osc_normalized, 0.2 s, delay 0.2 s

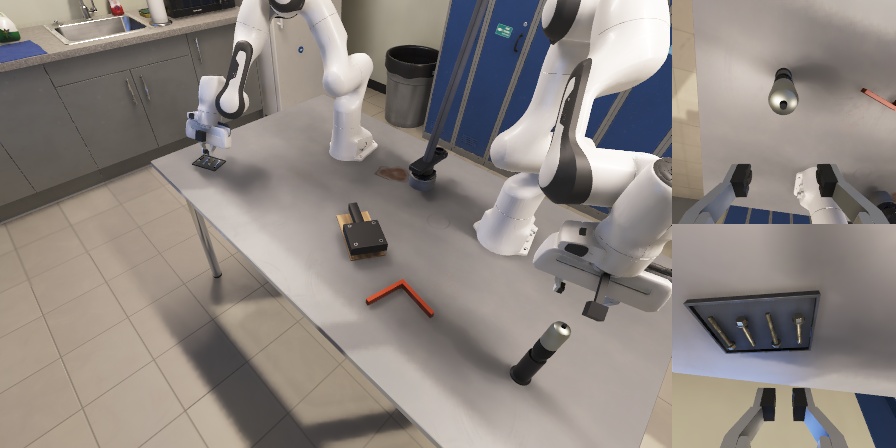R 542 -653 73, 38 12 -92, -31 95 0, 14. L 406 604 282, 0 0 -100, 25 -97 0, 56. Camera 1023 555 841, -51 -51 -69, -72 69 2

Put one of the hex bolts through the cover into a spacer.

[0.004, -0.050, -0.001, 0.004, -0.023, 0.024, 0.65, -0.003, -0.003, 0.001, 0.000, 0.000, 0.000, -0.40]
